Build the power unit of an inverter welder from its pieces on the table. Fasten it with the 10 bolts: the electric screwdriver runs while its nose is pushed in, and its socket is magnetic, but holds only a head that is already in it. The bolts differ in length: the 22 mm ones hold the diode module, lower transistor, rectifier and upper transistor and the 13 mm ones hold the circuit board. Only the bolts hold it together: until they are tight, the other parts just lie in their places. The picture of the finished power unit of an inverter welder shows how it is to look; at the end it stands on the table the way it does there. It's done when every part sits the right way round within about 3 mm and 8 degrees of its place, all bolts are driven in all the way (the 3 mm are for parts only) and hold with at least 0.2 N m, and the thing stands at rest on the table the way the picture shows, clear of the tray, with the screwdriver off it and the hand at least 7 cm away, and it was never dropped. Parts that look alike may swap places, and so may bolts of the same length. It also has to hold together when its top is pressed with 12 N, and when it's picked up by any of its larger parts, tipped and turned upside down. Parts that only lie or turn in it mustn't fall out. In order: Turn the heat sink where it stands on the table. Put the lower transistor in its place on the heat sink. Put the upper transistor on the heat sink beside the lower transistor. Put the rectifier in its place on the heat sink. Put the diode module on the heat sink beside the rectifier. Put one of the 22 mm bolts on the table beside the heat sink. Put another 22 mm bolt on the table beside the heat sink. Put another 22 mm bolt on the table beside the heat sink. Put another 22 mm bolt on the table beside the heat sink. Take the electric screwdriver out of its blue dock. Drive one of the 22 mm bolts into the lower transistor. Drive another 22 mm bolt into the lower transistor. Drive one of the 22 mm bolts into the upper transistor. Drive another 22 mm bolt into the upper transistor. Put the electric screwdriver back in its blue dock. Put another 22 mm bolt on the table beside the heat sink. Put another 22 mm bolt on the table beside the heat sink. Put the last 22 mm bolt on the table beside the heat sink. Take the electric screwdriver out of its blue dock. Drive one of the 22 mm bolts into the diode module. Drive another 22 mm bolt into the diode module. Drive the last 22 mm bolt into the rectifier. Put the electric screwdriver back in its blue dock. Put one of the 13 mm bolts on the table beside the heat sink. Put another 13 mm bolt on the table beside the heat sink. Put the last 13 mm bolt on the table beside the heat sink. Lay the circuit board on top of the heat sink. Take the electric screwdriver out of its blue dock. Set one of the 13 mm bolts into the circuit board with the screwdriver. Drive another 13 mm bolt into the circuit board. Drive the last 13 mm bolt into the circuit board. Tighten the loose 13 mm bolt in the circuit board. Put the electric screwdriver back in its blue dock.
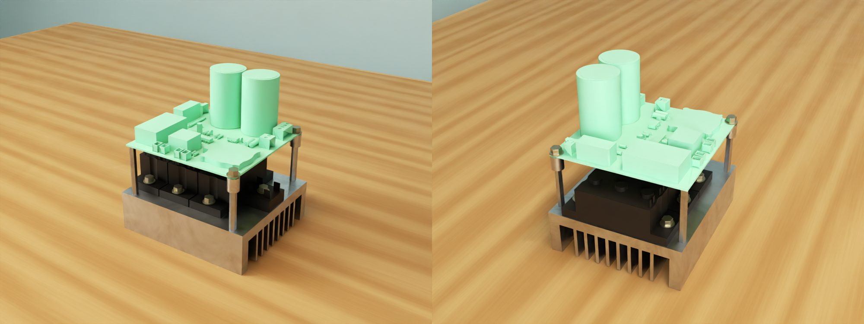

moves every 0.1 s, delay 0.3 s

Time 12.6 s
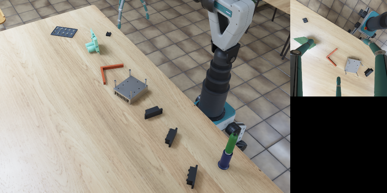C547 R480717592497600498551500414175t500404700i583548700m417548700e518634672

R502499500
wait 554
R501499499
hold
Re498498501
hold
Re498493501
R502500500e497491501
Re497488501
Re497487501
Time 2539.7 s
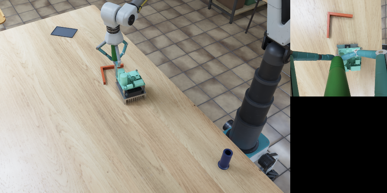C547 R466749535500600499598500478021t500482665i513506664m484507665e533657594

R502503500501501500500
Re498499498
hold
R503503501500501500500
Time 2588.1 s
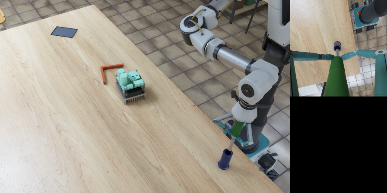C547 R587743419500600500597500476021t500481665i513506664m484507666e550673501

R501498500500500500500
hold
hold
hold
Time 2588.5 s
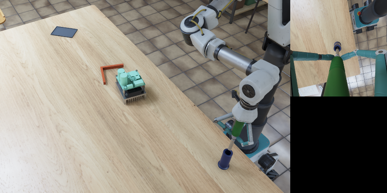C547 R587743419499600500597501476021t500481665i513506664m484507666e551673500

hold
hold
hold
Rt500517490
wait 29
Rm521488485
hold
hold
hold
hold
hold
hold
R502500500
R502504500
R502510500i482489486
R501517500
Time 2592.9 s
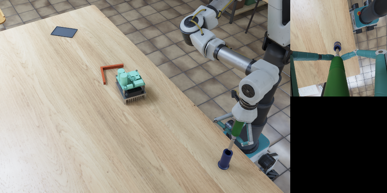C547 R587742419500600500597501476021t500481665i513506664m484507666e550673501

R501524500
R501531499
R502536500
R502539499
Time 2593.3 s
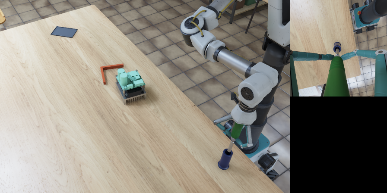C547 R587747419500600500597501476021t500481665i513506664m484507666e551675501

R502540500
R501536500
R501530501m522488485
R501521500
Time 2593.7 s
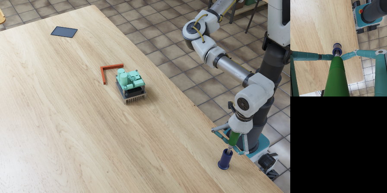C547 R587759419500600501597500476021t500481665i513506664m484507666e554680502

R502514500
R502509500
hold
hold
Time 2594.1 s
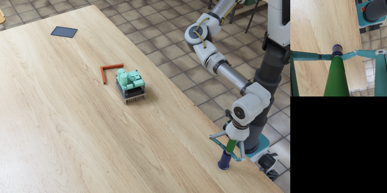C547 R587769419500600500597500476021t500481665i513506664m484507666e556684502

R502500499
hold
hold
hold
R502500499t500511493i488493489m512494493
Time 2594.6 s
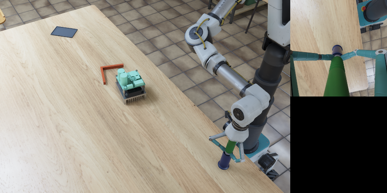C547 R587771420500600500597500476021t500481665i513505664m484507666e557685503

Rt500507496i492495495m509495495
Rt500499500i500500501m500500501
Rt500499500i500501500m499500500
Rt500499500i501501500m498501500
Rt500499499
Rt500500499
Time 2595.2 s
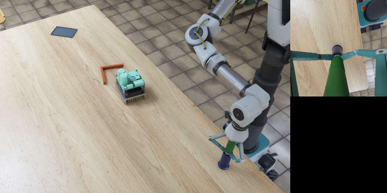C547 R587771419500600500597500476023t500480665i514505665m484507666e557685503

Rt500495500i506505500m495503500
Rt500494502i508507501m495504501
Rt500494502m496504501
Rt500498501i503503501m497503501
Rt500498502i503503501m496503501
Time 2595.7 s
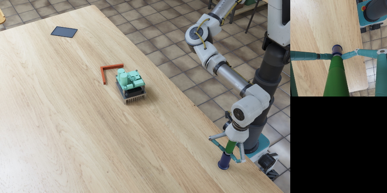C547 R587771419500600500597500476030t500476665i517507666m481509666e557685503

Rt500499500i503502501
Rt500499500
hold
hold
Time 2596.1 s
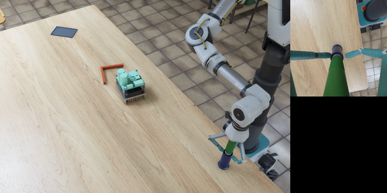C547 R587771419500600500597500476044t500470668i524514667m476514668e557685502

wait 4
R501496500
R501491500
R501480499
R501470499
R501459499
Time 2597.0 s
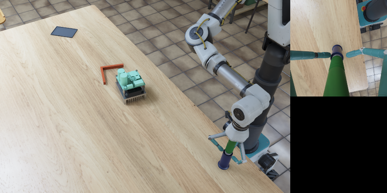C547 R587771419500600500597500476048t500470668i526515667m474515668e557685503

R502452500
R501446499
R502444500
R502444500e489474493
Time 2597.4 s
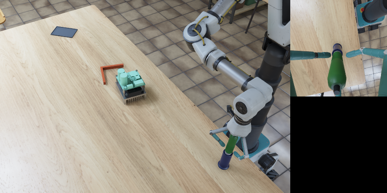C547 R587761419499600500597501476048t500470668i526515667m474515668e555682502

R502445500
R502449500
R501453500e489465493
R501463500e490466494
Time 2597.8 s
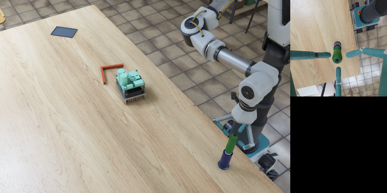C547 R587742419499600500597501476048t500470668i526515667m474515668e551675501

R501473500
R501485500
hold
R502497500
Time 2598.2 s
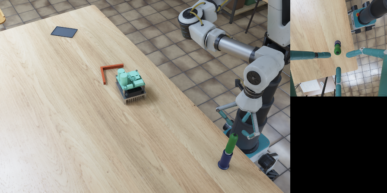C547 R587728419499600500597501476048t500470668i526515667m474515668e548664499

hold
hold
hold
hold
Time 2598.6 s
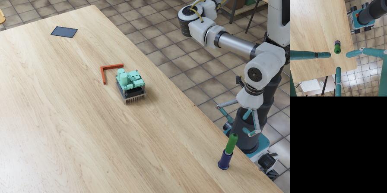C547 R587725419499600500597501476048t500470668i526515667m474515668e547661498

hold
hold
hold
hold
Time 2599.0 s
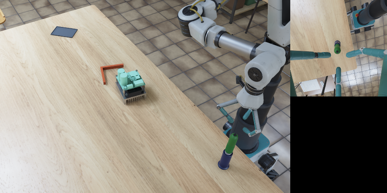C547 R587725419499600500597501476048t500470668i526515667m474515668e547661498

hold
hold
hold
hold
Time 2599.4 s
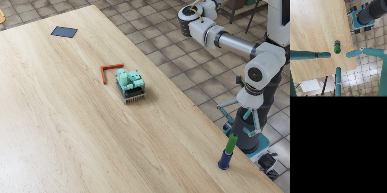C547 R587725419499600500597501476048t500470668i526515667m474515668e547661498

done
